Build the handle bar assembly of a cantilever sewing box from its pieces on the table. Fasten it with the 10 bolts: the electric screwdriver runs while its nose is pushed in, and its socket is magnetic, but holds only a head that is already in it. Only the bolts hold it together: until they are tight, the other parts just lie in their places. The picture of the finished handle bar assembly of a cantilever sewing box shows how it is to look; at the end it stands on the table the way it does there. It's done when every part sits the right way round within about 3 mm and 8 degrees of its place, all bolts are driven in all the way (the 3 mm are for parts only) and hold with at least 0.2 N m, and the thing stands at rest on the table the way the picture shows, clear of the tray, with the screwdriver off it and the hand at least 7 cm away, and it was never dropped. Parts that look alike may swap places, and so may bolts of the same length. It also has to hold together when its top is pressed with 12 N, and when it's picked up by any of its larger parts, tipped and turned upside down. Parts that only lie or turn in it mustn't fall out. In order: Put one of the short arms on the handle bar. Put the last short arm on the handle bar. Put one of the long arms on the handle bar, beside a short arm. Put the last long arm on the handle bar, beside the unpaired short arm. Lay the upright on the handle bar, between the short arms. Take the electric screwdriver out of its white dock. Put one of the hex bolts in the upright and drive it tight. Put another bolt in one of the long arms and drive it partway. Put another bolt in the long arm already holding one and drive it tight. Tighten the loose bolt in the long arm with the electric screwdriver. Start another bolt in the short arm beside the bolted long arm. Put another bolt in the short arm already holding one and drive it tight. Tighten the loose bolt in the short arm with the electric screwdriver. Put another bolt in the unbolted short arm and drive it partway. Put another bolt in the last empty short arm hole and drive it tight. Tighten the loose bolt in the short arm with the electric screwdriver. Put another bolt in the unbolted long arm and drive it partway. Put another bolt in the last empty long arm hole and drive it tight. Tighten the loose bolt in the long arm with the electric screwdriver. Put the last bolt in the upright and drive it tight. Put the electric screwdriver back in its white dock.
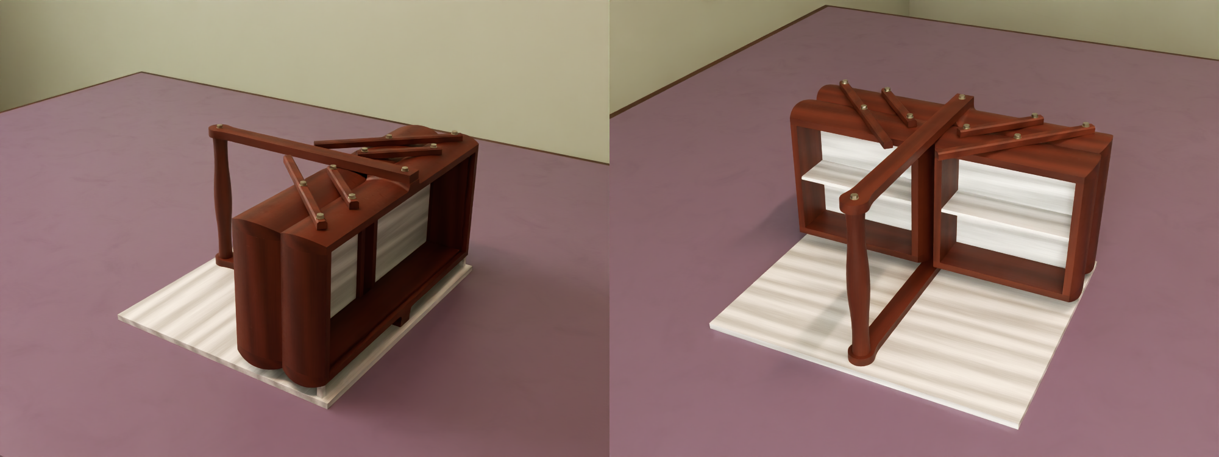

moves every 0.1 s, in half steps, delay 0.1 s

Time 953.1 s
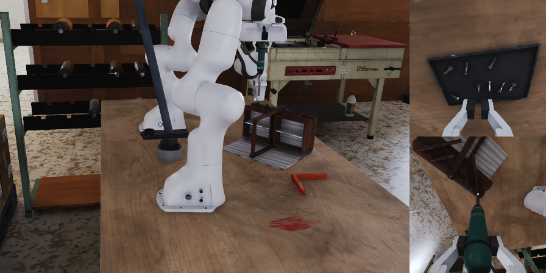C520 R564570712501600500400501504030e525513598 L577660825500600500507500400008e498532791

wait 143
L500508502500504500500
L500516502500508500500
L500518502500508500500
L500512500
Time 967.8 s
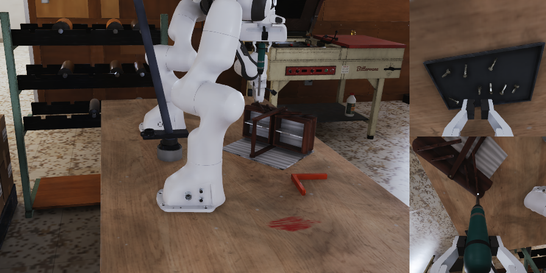C520 R564570712501600500400501504030e525513598 L577662825500600500504500400008e499533792

L500510500
L500510498
L500508500
L500504500
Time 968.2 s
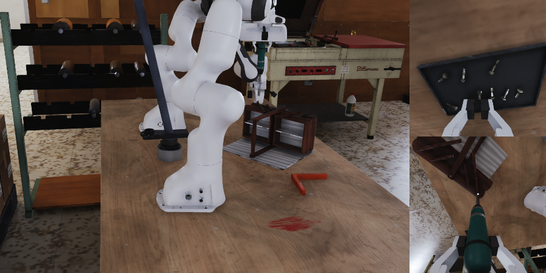C520 R564570712501600500400501504030e525513598 L577665825500600500502500400008e499534793

L500504500
L500504500
L500506500
L500504500
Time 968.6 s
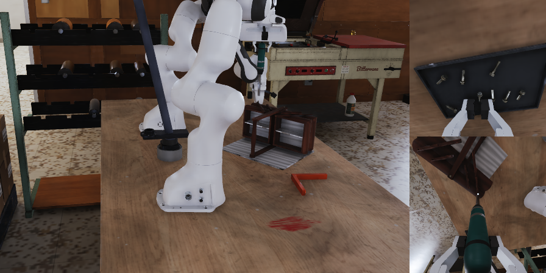C520 R564570712501600500400501504030e525513598 L577666825500600500502500400008e500535793

L500504500
hold
L500502500
L500502500
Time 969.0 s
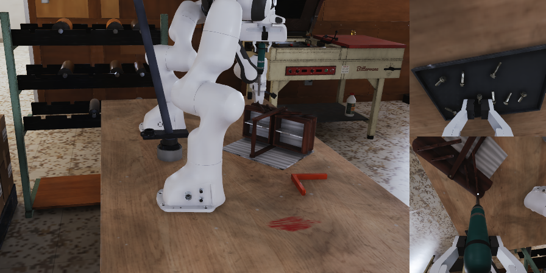C520 R564570712501600500400501504030e525513598 L577666825500600500502500400008e500535793

hold
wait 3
Le489506512
hold
hold
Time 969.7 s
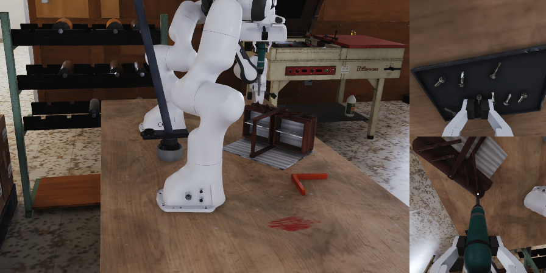C520 R564570712501600500400501504030e525513598 L577667825500600500502500400008e499536794

hold
hold
L500500500
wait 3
L500500500500500500503
L500500500500500500503
L500500500500500500503
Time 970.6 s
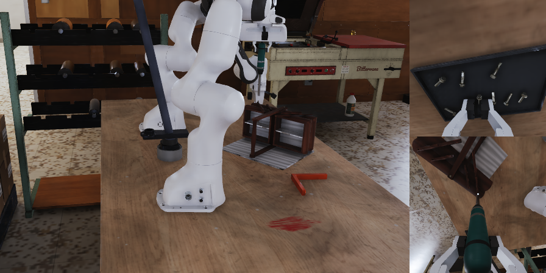C520 R564570712501600500400501504030e525513598 L577667825500600500502500400009e499536795

L500500500500500500495
hold
hold
hold
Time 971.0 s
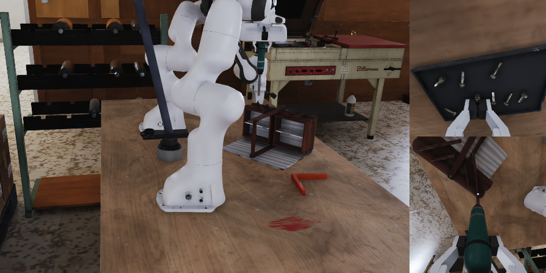C520 R564570712501600500400501504030e525513598 L577667825500600500502500400003e499536795

L504500501
L506500500
hold
L502500499500500500495
hold
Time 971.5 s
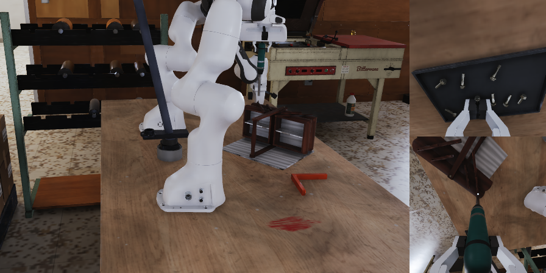C520 R564570712501600500400501504030e525513598 L578667825500600500502500400003e499537795

hold
hold
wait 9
Le495502505
hold
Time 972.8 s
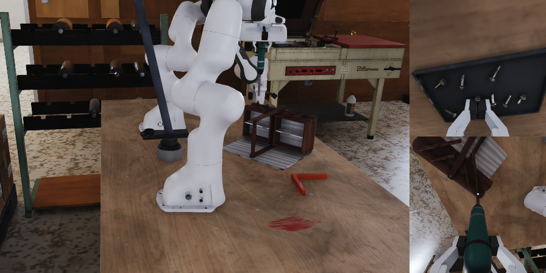C520 R564570712501600500400501504030e525513598 L578667825500600500502500400001e499537795

hold
hold
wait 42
R500494498 L500496500
R502484492 L500486500
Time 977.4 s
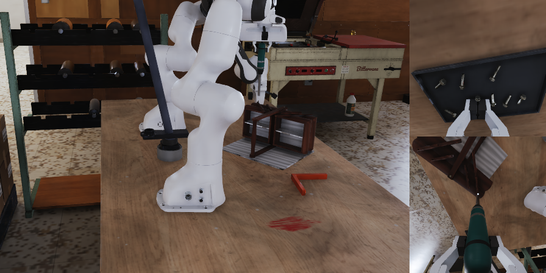C520 R564570712501600500400501504030e525513598 L578667825500600500502500400001e499537796

R504468483 L501470496500498500500
R510446469 L499452487
R512428460 L499446465497488505500
R512414453 L500450434495472511500
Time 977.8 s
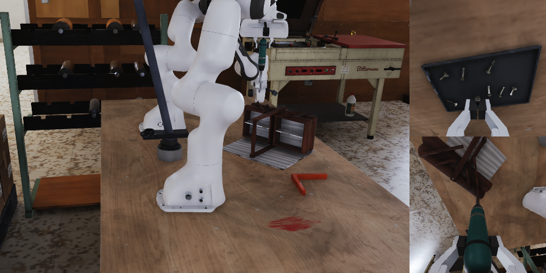C520 R565564708501600500400501504030e524512595 L578661824500600500503500400002e497533793

R510414453500498500500 L501462416494456517500
R509424457 L502470418493448521500
R506442467500500500500 L500476428492444525500
R503462478 L499476432494442525500
